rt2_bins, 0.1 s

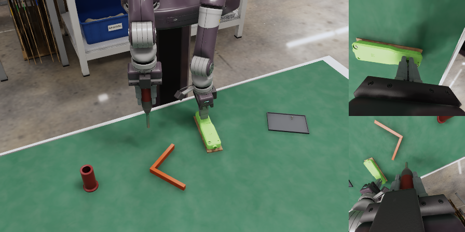R 424 -328 991, -1 1 -100, -37 -93 0, 32. L 397 -100 810, 2 10 -100, -97 23 1, 7. Base. Camera 1167 -604 1682, -64 32 -69, 44 90 1

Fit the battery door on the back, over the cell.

0 128 128 128 128 128 128 195 128 129 128 123 129 128 237 128 128 128
